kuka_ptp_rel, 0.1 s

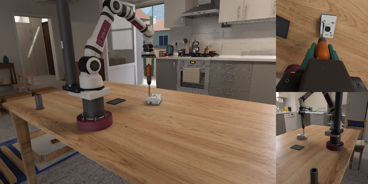R joints 5 24 96 -20 72 -47, 402 -39 198, -1 0 -100, 38 -93 0, 34. Camera -507 -701 372, 74 62 -25, 63 -77 -3

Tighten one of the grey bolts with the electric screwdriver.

PTP_REL {A1 -0.01, A2 0.11, A3 0.16, A4 0.11, A5 -0.34, A6 0.12}
GRIP(24.6)
